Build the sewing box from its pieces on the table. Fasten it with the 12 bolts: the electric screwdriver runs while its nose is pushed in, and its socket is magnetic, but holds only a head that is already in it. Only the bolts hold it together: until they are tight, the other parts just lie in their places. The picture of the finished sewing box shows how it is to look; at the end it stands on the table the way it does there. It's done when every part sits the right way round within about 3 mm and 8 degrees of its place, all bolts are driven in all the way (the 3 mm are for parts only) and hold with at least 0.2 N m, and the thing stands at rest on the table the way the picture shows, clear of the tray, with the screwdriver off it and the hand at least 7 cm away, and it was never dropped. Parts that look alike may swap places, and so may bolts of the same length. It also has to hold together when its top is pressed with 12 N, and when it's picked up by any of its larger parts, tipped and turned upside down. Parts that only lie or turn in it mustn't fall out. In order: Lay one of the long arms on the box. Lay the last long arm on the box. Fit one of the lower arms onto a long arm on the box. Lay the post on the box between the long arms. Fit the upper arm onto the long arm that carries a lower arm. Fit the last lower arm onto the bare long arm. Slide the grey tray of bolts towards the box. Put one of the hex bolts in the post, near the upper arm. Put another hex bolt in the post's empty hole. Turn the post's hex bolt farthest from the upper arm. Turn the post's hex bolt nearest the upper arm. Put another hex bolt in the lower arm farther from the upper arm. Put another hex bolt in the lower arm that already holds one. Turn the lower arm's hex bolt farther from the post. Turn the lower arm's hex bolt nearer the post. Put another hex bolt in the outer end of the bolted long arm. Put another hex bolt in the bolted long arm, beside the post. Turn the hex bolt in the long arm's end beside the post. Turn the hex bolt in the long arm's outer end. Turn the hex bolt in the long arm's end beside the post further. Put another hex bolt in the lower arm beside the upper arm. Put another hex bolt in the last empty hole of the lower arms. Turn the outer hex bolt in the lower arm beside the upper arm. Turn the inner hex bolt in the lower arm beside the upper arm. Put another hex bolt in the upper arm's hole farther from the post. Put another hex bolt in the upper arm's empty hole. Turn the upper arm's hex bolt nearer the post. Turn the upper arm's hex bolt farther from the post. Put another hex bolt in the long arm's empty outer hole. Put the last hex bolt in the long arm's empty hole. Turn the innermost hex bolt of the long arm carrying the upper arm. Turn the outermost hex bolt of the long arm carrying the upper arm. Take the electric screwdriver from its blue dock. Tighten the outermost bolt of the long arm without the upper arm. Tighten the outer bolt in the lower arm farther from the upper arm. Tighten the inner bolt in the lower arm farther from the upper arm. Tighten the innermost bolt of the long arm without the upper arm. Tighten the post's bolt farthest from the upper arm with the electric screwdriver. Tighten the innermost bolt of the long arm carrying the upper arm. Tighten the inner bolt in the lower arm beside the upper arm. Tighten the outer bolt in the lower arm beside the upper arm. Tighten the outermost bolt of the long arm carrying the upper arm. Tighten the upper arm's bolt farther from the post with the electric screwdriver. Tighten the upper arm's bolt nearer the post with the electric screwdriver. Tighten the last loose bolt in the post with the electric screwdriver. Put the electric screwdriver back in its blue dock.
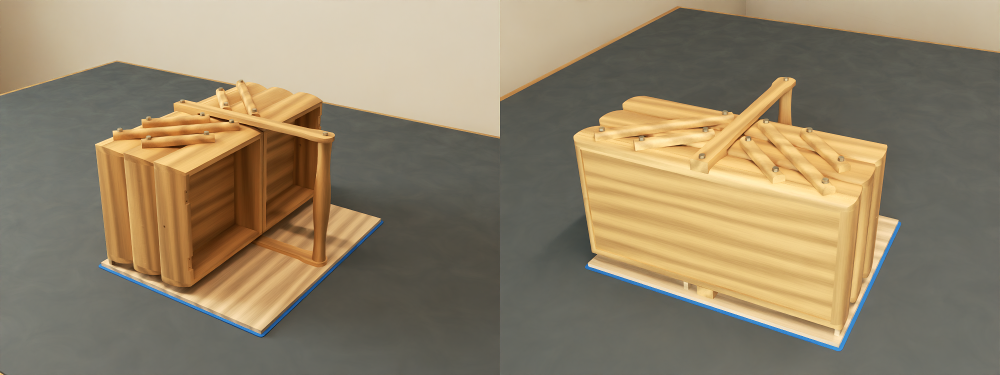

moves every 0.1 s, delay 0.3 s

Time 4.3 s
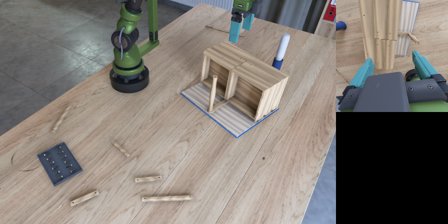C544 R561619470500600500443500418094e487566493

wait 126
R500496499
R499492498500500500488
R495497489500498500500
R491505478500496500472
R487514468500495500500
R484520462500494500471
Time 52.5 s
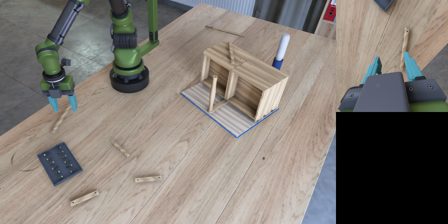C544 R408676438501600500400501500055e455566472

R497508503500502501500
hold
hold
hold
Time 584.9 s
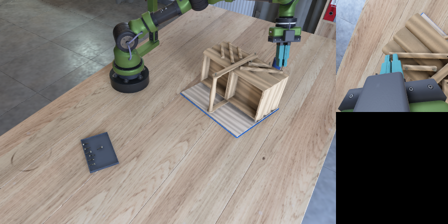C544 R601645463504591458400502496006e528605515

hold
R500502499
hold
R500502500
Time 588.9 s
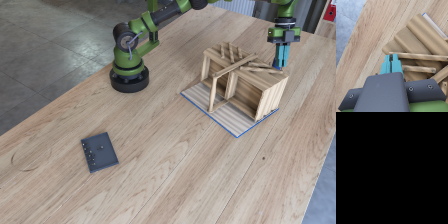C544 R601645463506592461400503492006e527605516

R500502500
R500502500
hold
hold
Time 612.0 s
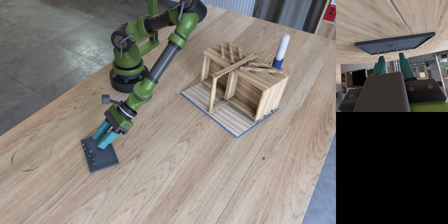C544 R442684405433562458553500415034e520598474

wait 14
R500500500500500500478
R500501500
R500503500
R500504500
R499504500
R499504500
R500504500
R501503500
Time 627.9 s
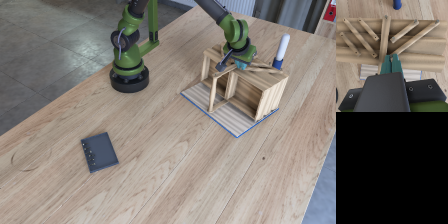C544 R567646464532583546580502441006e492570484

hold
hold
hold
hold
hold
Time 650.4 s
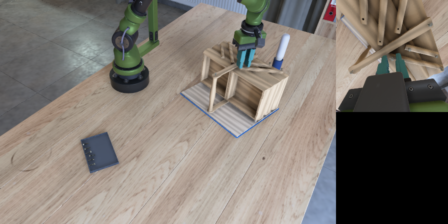C544 R568647465500600500596500528020e498571493

hold
hold
hold
R500500500500513500500
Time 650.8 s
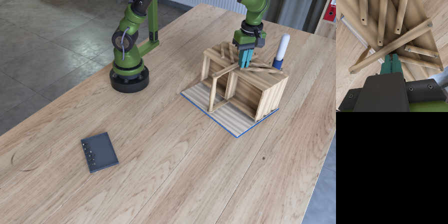C544 R568647466500600500596500528006e498571493

R500501500500534500500
R500501500500548500500
R500501500500552500500
R500501500500553500500
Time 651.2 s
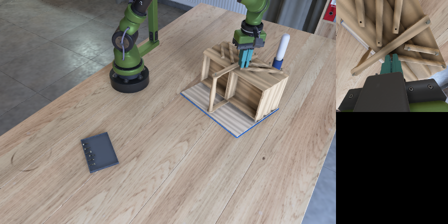C544 R568647466500600500599500514006e498571493

R500501500500553500500
R500501500500553500500e504502510
R500501500500552500500
R500501500500552500500
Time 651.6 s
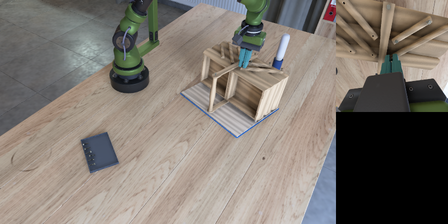C544 R568647466500600500581500442006e499572495

R499501500500553500500
R499501500500553500500
R499501500500553500500e506504511
R500501500500553500500
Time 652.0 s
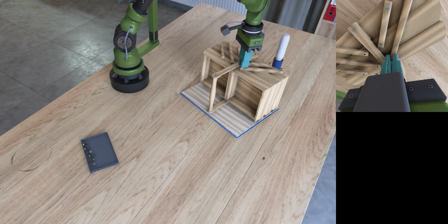C544 R568647466500600500517500401006e500572499

R500501500500552500500
R500501500500552500500
R500501500500553500500
R500501500501553500500e509507513
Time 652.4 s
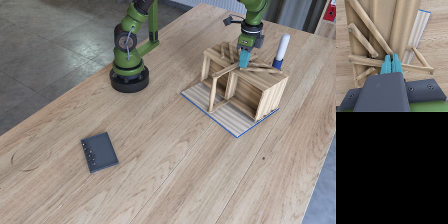C544 R568647466500600500443500418006e502574504

R500501500501553500500
R500501500500552500500
R500502500500552500500e505505508
R500502500500553500500e502502502
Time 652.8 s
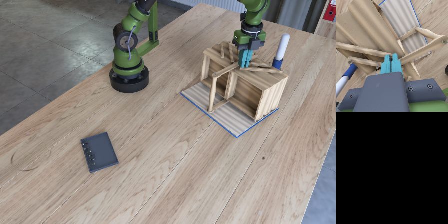C544 R568647465500600500402500482006e504576508

R500502501500553500500e500500500
R500502501500552500500e500501501
R500502501500552500500e501501501
R500502500500553500500e500500500
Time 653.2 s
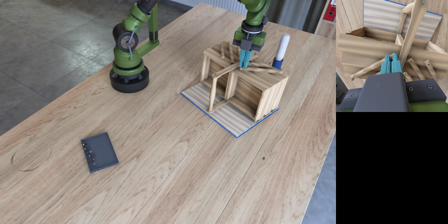C544 R568647465500600500417500556006e507578511

R500502500500553500500e500500500
R500502500500552500500e501501501
R500502501500552500514e501501502
R500502501500539500500
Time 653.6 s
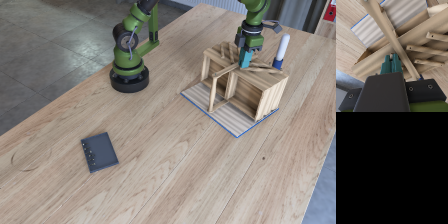C544 R568647465500600500480500598006e507578512

R500502500500518500500
hold
hold
R500500500500487500500
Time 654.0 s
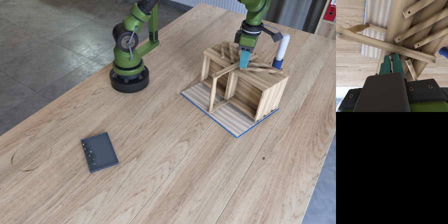C544 R568647466499600500542500591016e507579512

R500499500500466500500
R500499500500452500500
R500499500500447500500
R500499500500447500500
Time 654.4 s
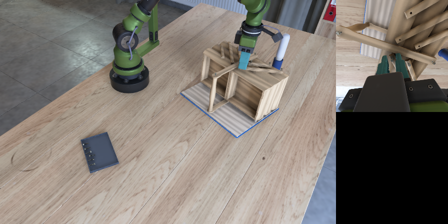C544 R568647466499600500530500595020e507579512

R500500500500448500500
R500500500500448500500
R500500500500447500500
R500500500500447500500
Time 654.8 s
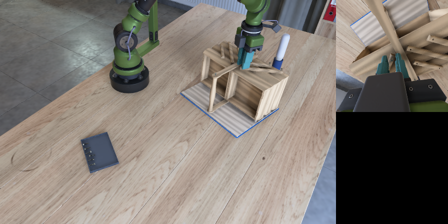C544 R568647466500600500455500590020e504575507

R500500500500448501500
R500499500500448501500
R500500500501447500500
R500500500501447500500
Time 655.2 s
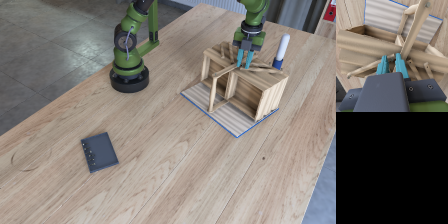C544 R568647466500600500405500532020e501573502

R500500500500448500500
R500500500500448500500
R500500500500447500500
R500500500500447500500
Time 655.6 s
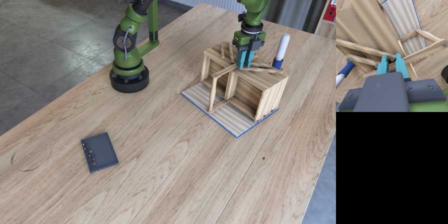C544 R568647466500600500410500457020e499572498

R500500500500448500500
R500500500500448500500
R500500500500447500500
R500500500500447500500
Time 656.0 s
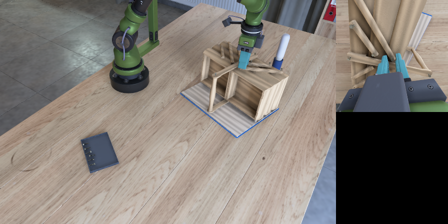C544 R568647466500600500466500406020e498572494

R500500500499447500500e499500497
R500500501500448500500
R500500501500448501500
R500500499500447500500
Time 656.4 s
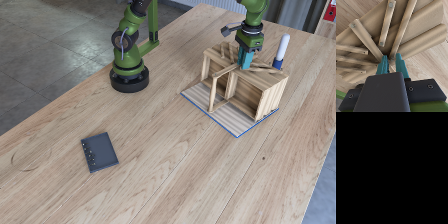C544 R568647465500600501542500409020e497571491

R500500500500447500500
R500500500500447500500
R500500500500448500500
R500500499500461500500
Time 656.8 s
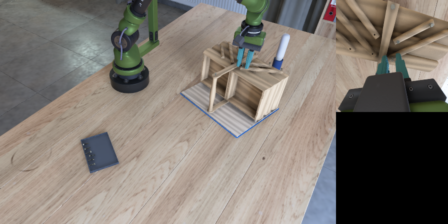C544 R568647466500600500594500465020e496571489

R500500500500482500500
hold
R500500500500500500500
R500500500
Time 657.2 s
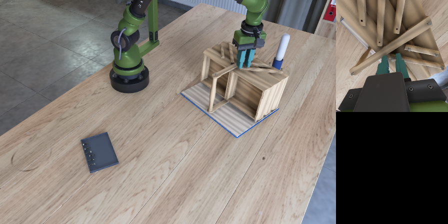C544 R568647465500600500596500527020e495571486

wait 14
R501500500500500500480
hold
hold
hold
hold
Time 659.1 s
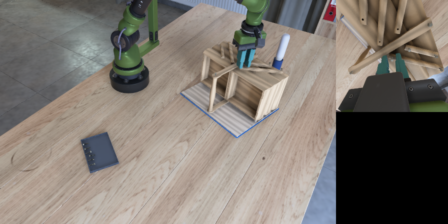C544 R568647466500600500596500528020e495572486

hold
R500500500500505500500
R500501499500524500500
R500501499500544500500
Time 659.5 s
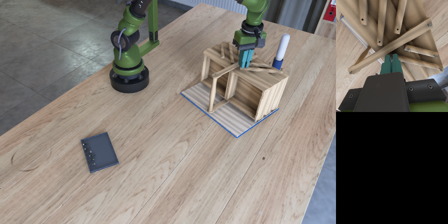C544 R568647466500600500596500528006e496572486

R500501500500554500500
R500501501500555500500
R500501501500555500500
R500501500500555500500
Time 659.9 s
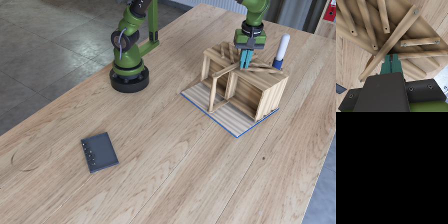C544 R568647465500600500599500485006e496572487

R501501500500555500500
R501501500500555500500e504501511
R501501500499555499500
R501500500499555499500
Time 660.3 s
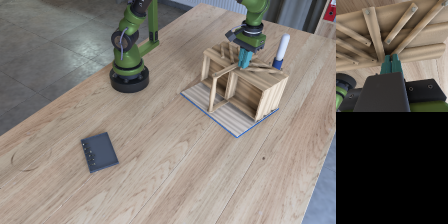C544 R568647465499600500557501418006e497571490

R501500500500555499500
R501499500500555499500
R501499500500555499500
R501499500500555499500
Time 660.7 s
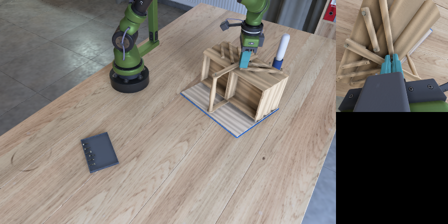C544 R568647466499600500479500402006e498572494

R501498499500555500500
R501498499500555500500
R501499500499556500500
R500500500499551500500
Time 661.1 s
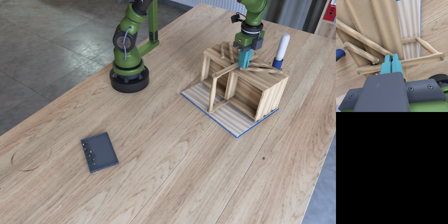C544 R568647466500600500415500448006e499572497

R500500500500530500500
R500500500500510500500
R500500500
hold
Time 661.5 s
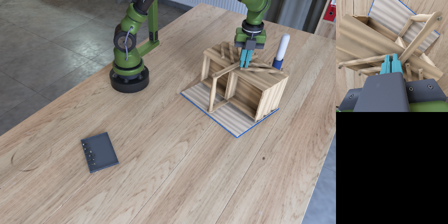C544 R569647466500600500402500520006e501573500

hold
hold
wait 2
R500500500500500500514
hold
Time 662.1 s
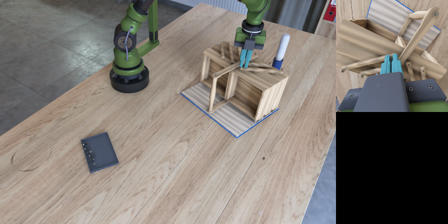C544 R568647465499600500403500523006e501573501

hold
hold
hold
hold
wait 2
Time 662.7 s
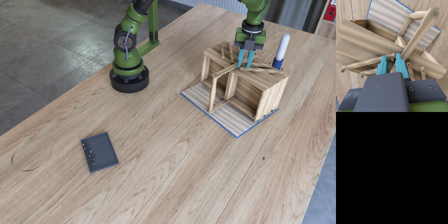C544 R568647465499600500403500523020e501573501

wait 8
R499500501500500500480
hold
hold
hold
hold
hold
hold
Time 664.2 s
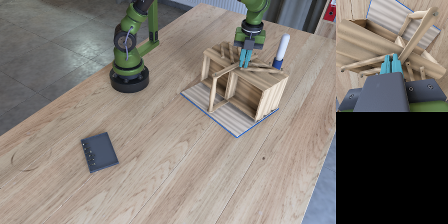C544 R568647466499600500403500523006e501573501

hold
hold
hold
hold
